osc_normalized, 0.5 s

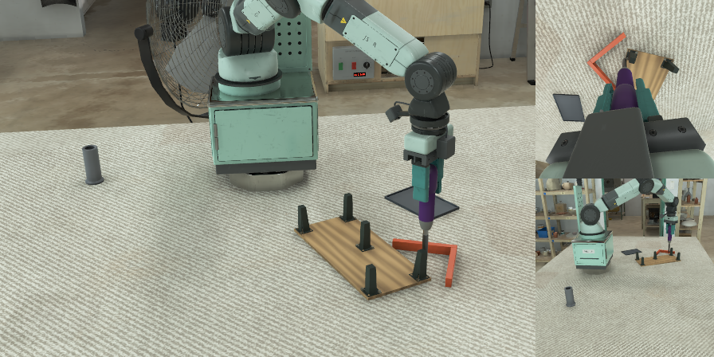R 505 299 186, 0 1 -100, 73 -69 -1, 35. Camera 1819 -7 840, -91 0 -42, 3 100 -4

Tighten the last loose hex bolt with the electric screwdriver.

[0.019, -0.034, -0.043, 0.000, 0.000, 0.000, 0.99]
